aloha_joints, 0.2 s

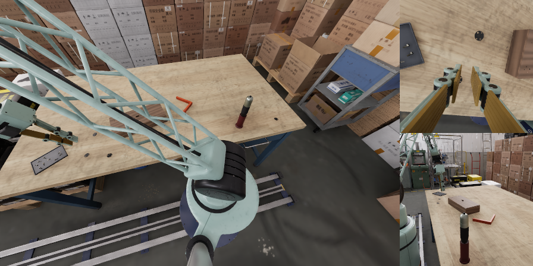R joints -19 42 94 -13 59 61, 753 178 102, -17 -27 -95, -52 -79 32, 22. Torso joints 9. Base. Camera 16 148 668, 29 -49 -82, -86 -51 0
[-0.333, 0.732, 1.647, -0.235, 1.035, 1.058, 0.13, 0.009, 0.000, 0.000, 0.000]

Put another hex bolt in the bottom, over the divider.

[-0.299, 0.733, 1.625, -0.037, 0.924, 1.158, 0.13, 0.009, 0.000, 0.000, 0.000]
